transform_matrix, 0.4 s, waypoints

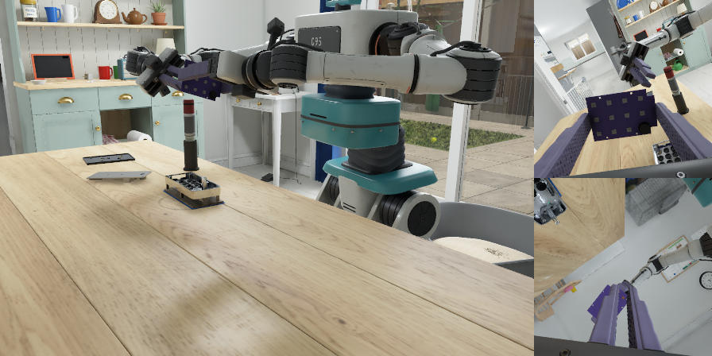R 472 -46 1024, -28 94 -18, -73 -9 68, 13. L 499 130 1044, 24 -96 -15, -94 -19 -29, 94. Base. Camera 849 1120 1112, -43 -86 -26, -90 45 0
right matrix: -0.625 -0.728 -0.282 0.472 -0.325 -0.086 0.942 -0.046 -0.710 0.680 -0.183 1.024; gripper: 0.013
left matrix: -0.255 -0.938 0.236 0.499 -0.207 -0.186 -0.961 0.130 0.945 -0.294 -0.147 1.044; gripper: 0.094
base: 0.000 0.000 0.000

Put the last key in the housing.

right matrix: -0.804 -0.584 -0.114 0.470 -0.119 -0.029 0.992 -0.048 -0.583 0.811 -0.046 1.054
left matrix: -0.445 -0.893 0.065 0.502 -0.059 -0.043 -0.997 0.046 0.894 -0.448 -0.033 1.057; gripper: 0.084
